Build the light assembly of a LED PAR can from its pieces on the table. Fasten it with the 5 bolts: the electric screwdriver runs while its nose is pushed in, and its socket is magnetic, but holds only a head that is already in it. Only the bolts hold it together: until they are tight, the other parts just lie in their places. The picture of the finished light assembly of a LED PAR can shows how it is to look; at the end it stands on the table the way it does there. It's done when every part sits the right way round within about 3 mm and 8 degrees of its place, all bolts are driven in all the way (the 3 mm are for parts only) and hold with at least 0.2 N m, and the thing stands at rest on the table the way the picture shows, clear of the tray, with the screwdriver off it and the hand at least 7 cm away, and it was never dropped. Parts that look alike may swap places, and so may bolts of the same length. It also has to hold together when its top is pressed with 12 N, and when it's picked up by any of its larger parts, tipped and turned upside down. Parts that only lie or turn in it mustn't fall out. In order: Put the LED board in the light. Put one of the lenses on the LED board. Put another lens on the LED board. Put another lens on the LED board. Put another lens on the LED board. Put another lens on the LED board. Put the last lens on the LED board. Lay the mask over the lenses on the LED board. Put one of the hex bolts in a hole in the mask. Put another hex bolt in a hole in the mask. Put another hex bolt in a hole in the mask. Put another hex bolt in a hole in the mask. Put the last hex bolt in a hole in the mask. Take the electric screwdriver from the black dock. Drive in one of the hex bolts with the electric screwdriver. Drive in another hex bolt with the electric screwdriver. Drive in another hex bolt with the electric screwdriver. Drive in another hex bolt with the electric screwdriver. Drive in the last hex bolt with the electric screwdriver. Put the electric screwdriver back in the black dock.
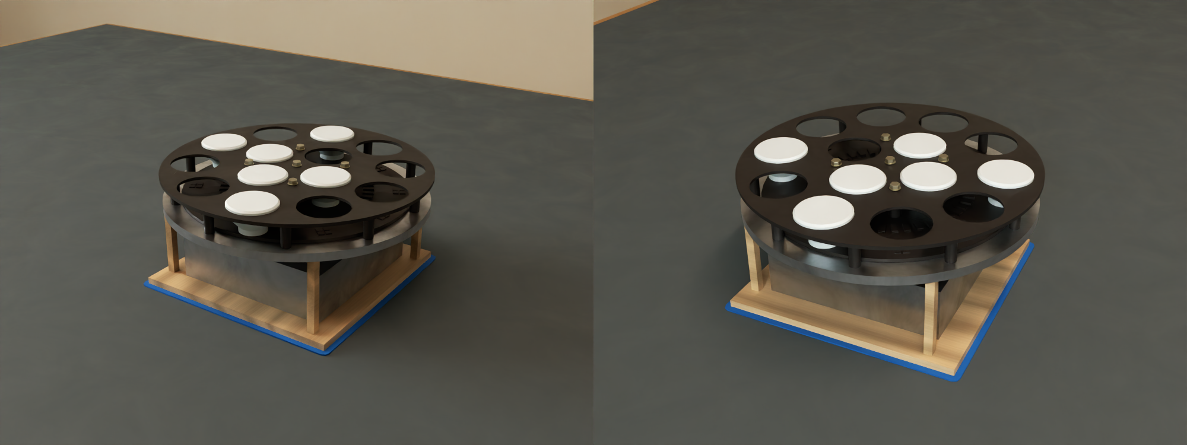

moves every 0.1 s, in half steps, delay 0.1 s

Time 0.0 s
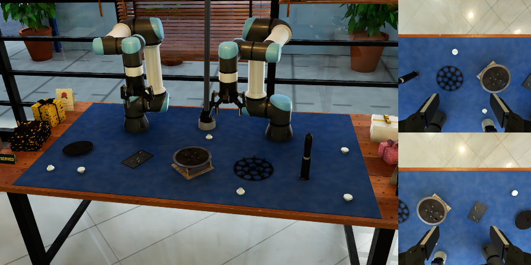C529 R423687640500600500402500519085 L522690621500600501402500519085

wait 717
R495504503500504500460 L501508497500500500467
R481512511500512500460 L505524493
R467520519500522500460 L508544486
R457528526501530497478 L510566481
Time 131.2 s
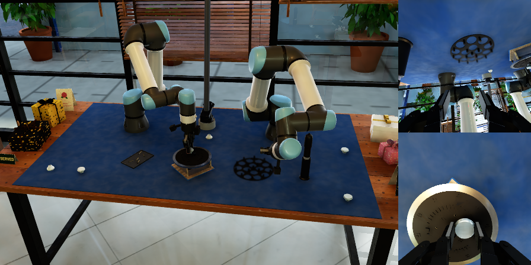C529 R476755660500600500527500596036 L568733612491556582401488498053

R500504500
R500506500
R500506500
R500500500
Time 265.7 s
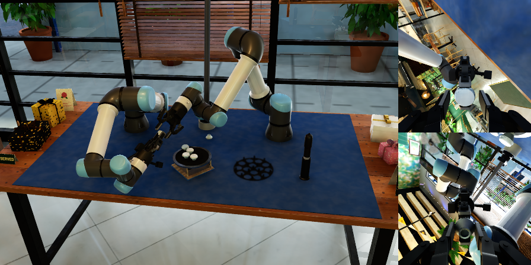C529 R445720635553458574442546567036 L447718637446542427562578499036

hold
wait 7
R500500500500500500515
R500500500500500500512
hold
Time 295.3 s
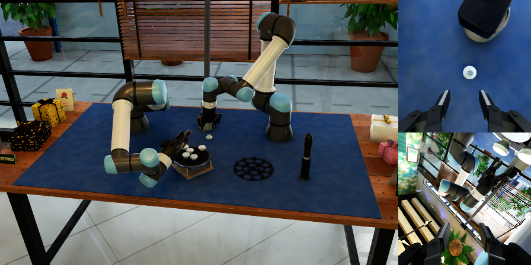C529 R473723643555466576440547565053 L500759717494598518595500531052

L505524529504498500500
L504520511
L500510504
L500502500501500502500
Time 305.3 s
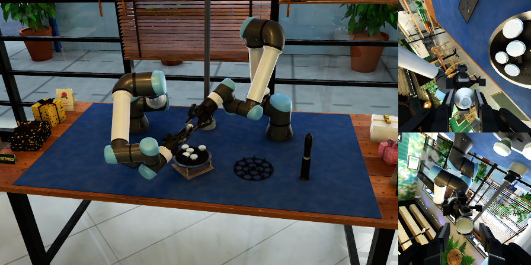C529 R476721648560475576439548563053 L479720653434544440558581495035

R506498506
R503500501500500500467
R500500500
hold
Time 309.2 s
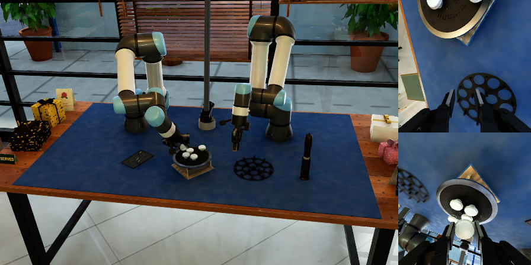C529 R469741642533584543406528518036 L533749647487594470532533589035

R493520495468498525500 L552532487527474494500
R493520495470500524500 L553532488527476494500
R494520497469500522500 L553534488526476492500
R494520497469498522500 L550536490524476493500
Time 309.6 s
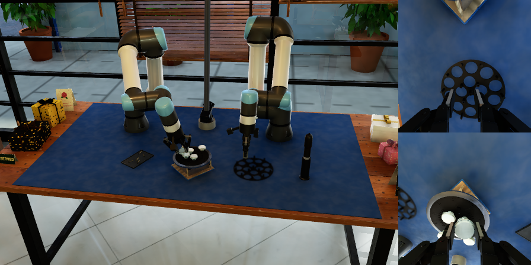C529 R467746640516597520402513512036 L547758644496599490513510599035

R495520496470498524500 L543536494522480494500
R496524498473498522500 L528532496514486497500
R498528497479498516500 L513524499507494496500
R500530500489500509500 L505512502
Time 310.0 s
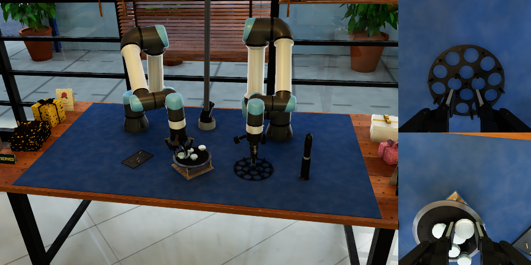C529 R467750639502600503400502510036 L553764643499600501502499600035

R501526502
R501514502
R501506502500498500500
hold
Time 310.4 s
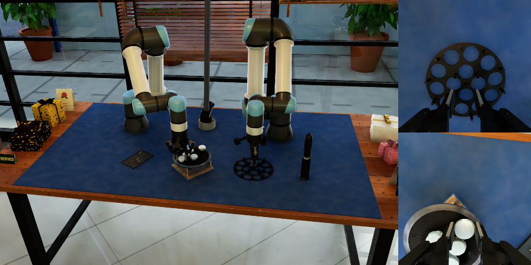C529 R467755639500600499400500509036 L553765643500600502502498600035

R500500500
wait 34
R499502498
R496506498
hold
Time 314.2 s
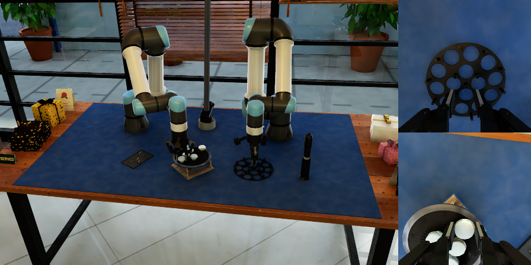C529 R466755639500600500400500509036 L553765643500600502502498600035

R498502501
hold
hold
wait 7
R499500498498500501500
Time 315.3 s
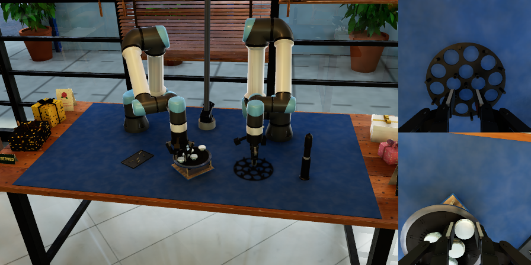C529 R466756639500600500400500509036 L553765643500600502502498600035

R499502498
R500504500
R501504502
R501504502
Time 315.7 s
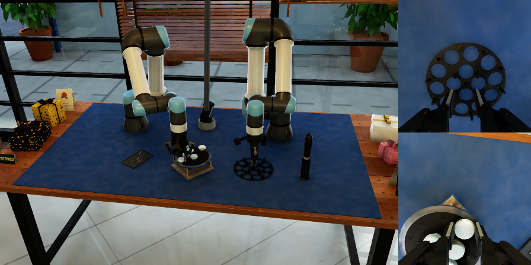C529 R466756639499600499400500509036 L553765643500600502502498600035

R500506500
R500500500
hold
hold
hold
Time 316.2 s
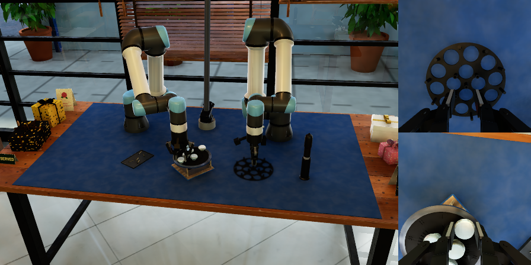C529 R466756639499600499400500509036 L553765643500600502502498600035

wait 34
R500498500
R500496500500502500500
R500498500500514500500
R500500500500526500500
R500500500500532500500
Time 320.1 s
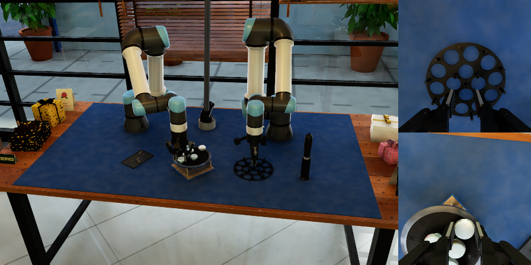C529 R466756639499600499401500514036 L553765643500600502502498600035

R500500500500534500500
R500500500502534499500
R500500500502534499500
R500500500500534500500
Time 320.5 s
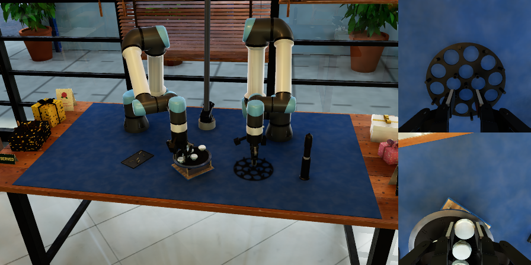C529 R466756639500600500409500541036 L553765643500600502502498600035

R500500500500532500500
R500502500500520500500
R500504500
R500504500
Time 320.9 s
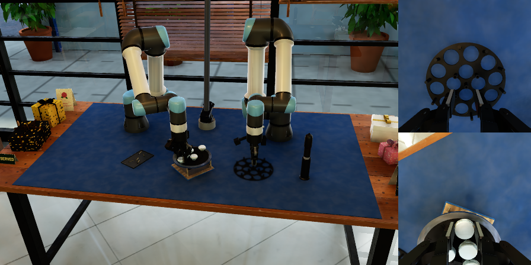C529 R466756639499600500418500558036 L553765643500600502502498600035

R500504500
R500504500
R500506500
R500500500
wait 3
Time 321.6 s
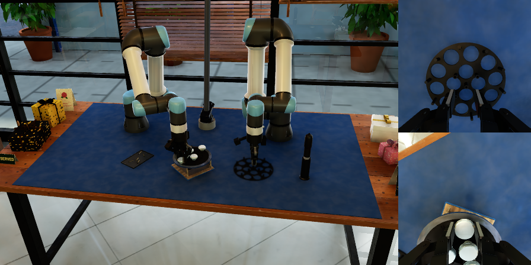C529 R466756639499600500418500557036 L553765643500600502502498600035

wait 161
R500500500500500500514
R500500500500500500507
hold
hold
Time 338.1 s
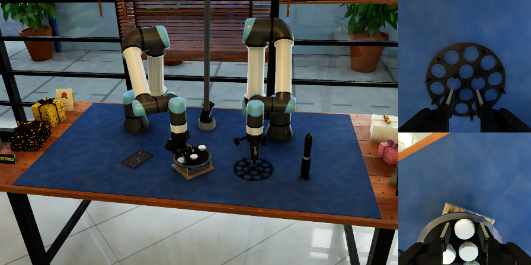C529 R466756639499600500418500557042 L553765643500600502502498600035

R500496500 L500504500
R500484500 L500516504
R500472500 L501526506497500499500
R500462500 L500530504
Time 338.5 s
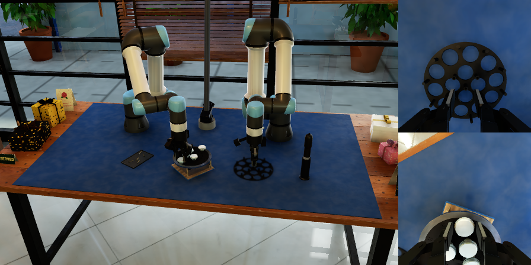C529 R466754639500600499418500557043 L553767644500600502502498600035

R500462500 L502528503498498501500
R500470500 L501522502
R500482500 L500516500
hold
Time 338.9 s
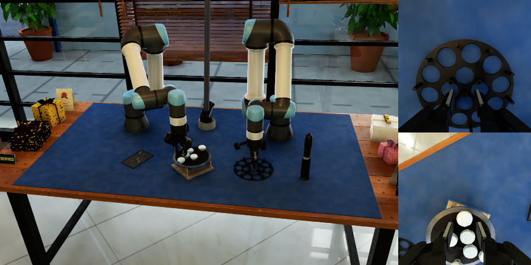C529 R466747639500600499418500557043 L553773644500600500501500600035

L500502500500500500465
hold
hold
hold
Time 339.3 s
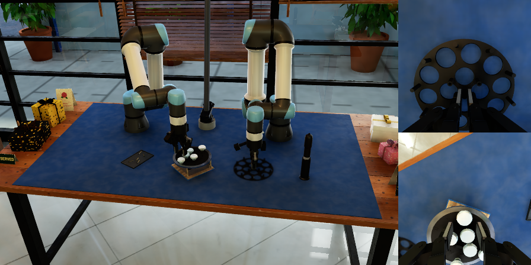C529 R466746639499600500418500557043 L553773644500600500501500600009

hold
hold
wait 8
R503494498496498500492 L500490500
R510482497487496501500 L498472501
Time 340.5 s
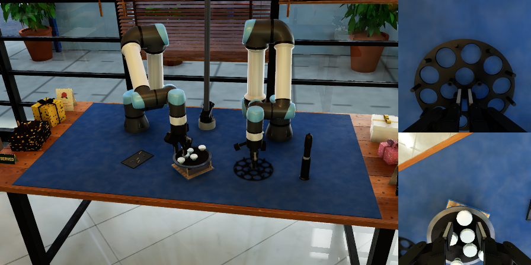C529 R466746639499600499418500557043 L553773644500600501501499600008

R515468498476494502500 L494454497502500499500
R520458498469490502500 L491440492507500501500
R524454498464488502500 L483434487516500505500
R525452500464490502500 L475436484527502508500
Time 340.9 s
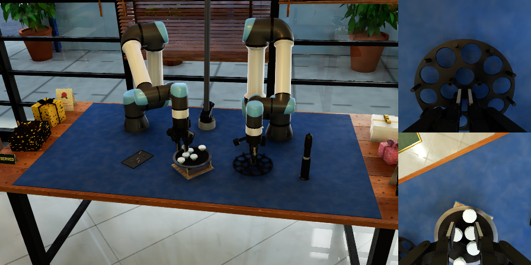C529 R470739638499598480415509551035 L552762643499600503501497600008

R525450500464490502500 L465440483534502508500
R521454497464490505500 L460446481537500509500
R521454497463488503500 L458448478538500511500
R520454498464488502500 L459452477538500511500
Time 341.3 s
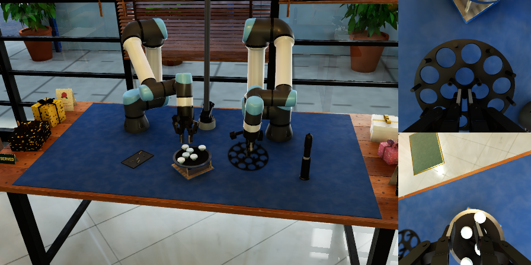C529 R475728638500589455411520540035 L544749640494596527503473596008

R521452497464490502500 L461454476540500510500
R523452496463490503500 L460456474540500510500
R525452495463488503500 L463454475538498511500
R525456495465488504500 L462454478538498511500
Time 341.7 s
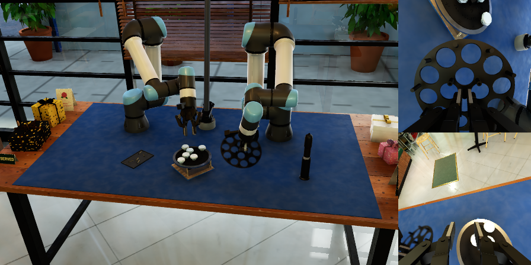C529 R480717638503573432407528526035 L536739634488585552505449586008

R527456494465490504500 L462454478540500510500
R529456498463490503500 L461454476540500510500
R530454499463488503500 L461452476538500511500
R529452498463488503500 L461452476540500510500
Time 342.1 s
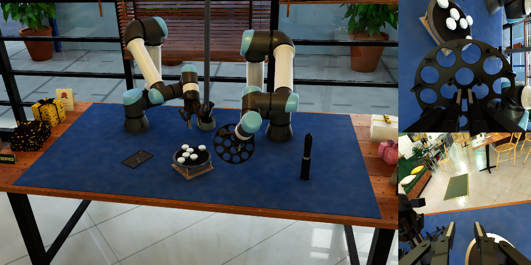C529 R485708637508556418406530512035 L529729630483570570508431571008

R526454497464490502500 L461452476540500510500
R524454498463488503500 L459450477541500511500
R526452497463488503500 L459450477541498511500
R528450496463488503500 L459452477540498510500
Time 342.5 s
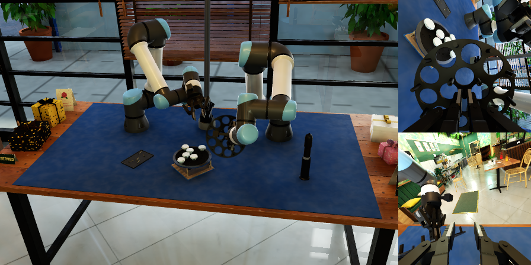C529 R491696637515529406405529493035 L519716624478544587514413548008

R527450494463488503500 L459452477540500510500
R524456489464490502500 L459454477541500511500
R521468484472492500500 L462458478541500511500
R515484478484494500500 L464458481538500511500
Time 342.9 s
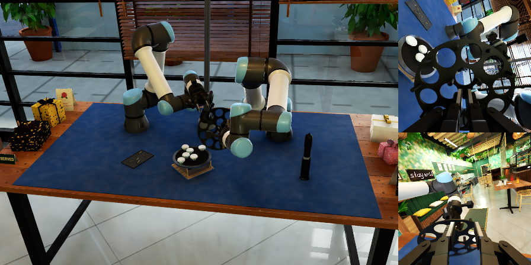C529 R496686636523505403405524479035 L511706619476518595520405523008

R508494482491498500500 L470466492532498507500
L481482504521498504500
L490494510
R501502497
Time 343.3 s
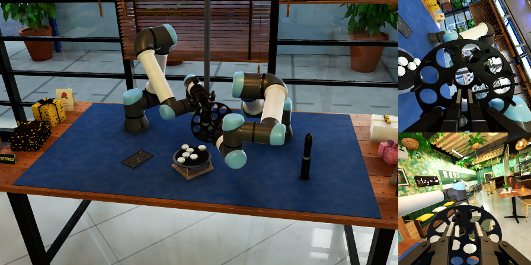C529 R498684633524499403405523477035 L505700618475500597525403506008

hold
hold
hold
L500500500
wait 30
R500496488502498499500
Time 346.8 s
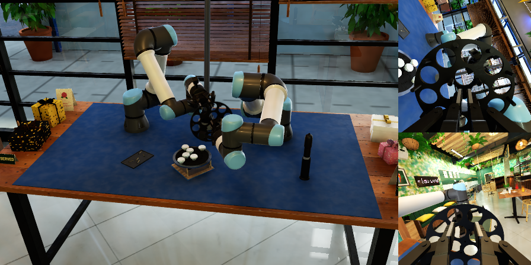C529 R498684633524499403405523477035 L505700619475499597525403506008

R502494476
R506492469
R507494471501498502500
R504496475
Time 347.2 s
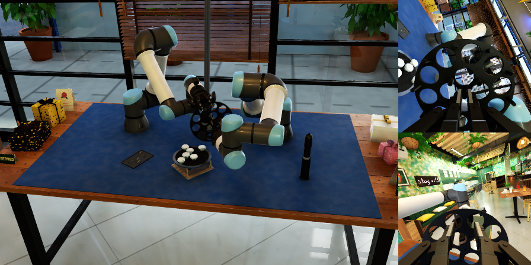C529 R499683627525501403406523476035 L505700619475499597525403506008

R503498480
R503500489
R502500496500500500465
hold
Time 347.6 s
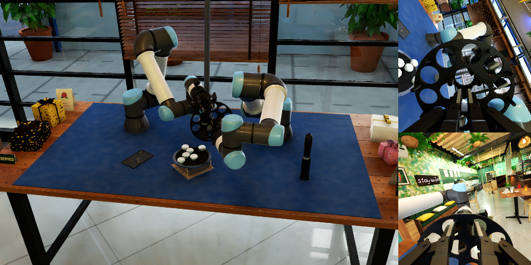C529 R500682624525501403406523475029 L505700619475499597525403506008

hold
hold
hold
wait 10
L500502500500500500517
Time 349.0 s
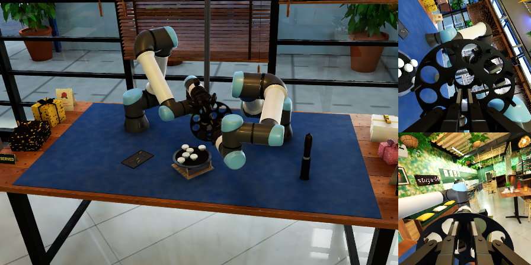C529 R500683624525501403406523476021 L505699619475499597525403506008

hold
R500500500
hold
R497504506502502499500 L503498489
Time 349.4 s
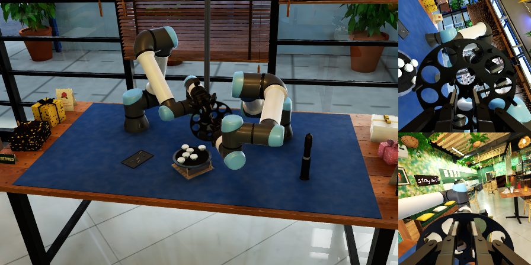C529 R500683624525501403406523475021 L505700619475499597525403506026

R490506519502504496500 L508498470
R485514527509508492500 L524502461495500498500
R480526525518516487500 L545506465485500494500
R476534523523522484500 L567506480475498493500
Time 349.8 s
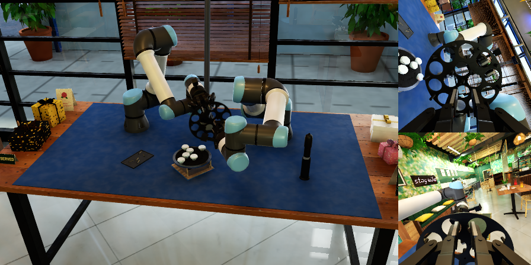C529 R497686629520506402406530483021 L511700612475505597523403511026

R476538518525524483500 L581508498470498492500
R477538516527526483500 L587510511465498490529
R476536511527526483500 L586514514462500489500
R477536513525524483500 L588510513461500488500
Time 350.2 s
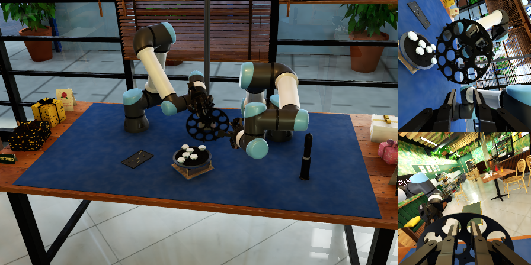C529 R491694632504523403410543507021 L529703613475529592517407533056

R476536514525522483500 L584508510461500488500
R475536517527522483500 L583506513459500489500
R476536518527524483500 L585508516458500487500
R478534517528524484500 L587508515460498486500
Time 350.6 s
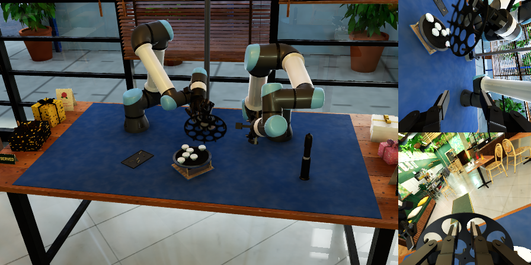C529 R486703636492541409420551530021 L548705616477555580509419558055

R478532517528524484500 L584506510461498488500
R478534517527524483500 L586506509461500488500
R478536517524522482500 L587508511461500488500
R478538515525522483500 L589510512461500488500
